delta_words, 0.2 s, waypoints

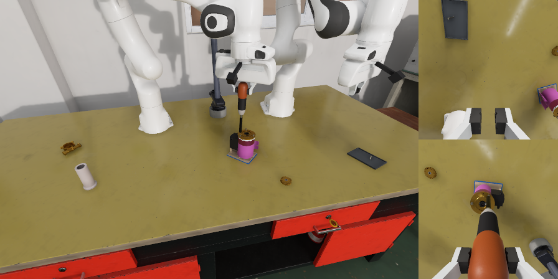R 106 259 680, 0 100 0, -86 0 50, 35. L 485 271 667, 0 100 -1, -84 0 -54, 14. Camera 563, -2 56 83, 100 4 0

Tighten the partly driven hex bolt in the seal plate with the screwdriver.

R down 12 away 3 tipleft 1 close 6 L down 1 tipaway 0
